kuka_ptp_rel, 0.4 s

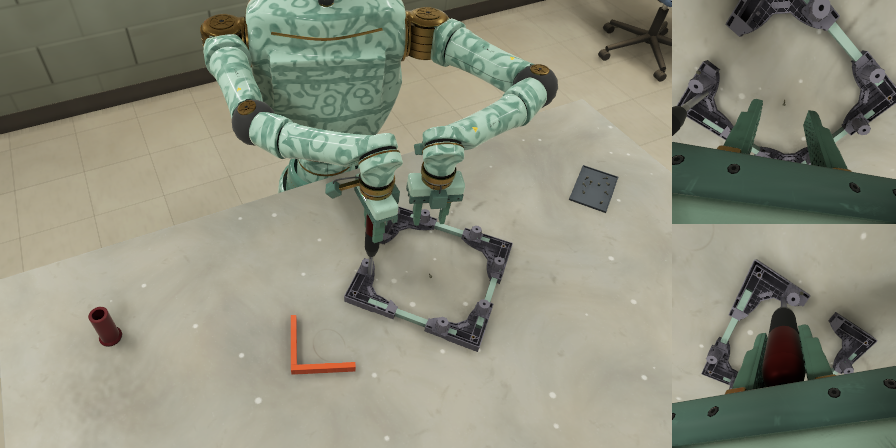R joints 100 -9 -75 52 123 -124 -3, 569 69 181, -1 1 -100, -96 -29 0, 32. L joints 105 43 -92 102 127 -109 94, 518 200 151, -1 0 -100, 0 100 0, 46. Torso joints 233. Base. Camera 1340 -66 1086, -66 5 -75, 7 100 0

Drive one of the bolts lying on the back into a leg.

R: PTP_REL {A1 -0.30, A2 0.61, A3 -0.05, A4 0.69, A5 -0.15, A6 0.11, A7 -0.02}
R: GRIP(0.0)
L: PTP_REL {A1 -0.01, A2 -0.04, A3 0.00, A4 -0.08, A5 0.01, A6 -0.01, A7 -0.04}
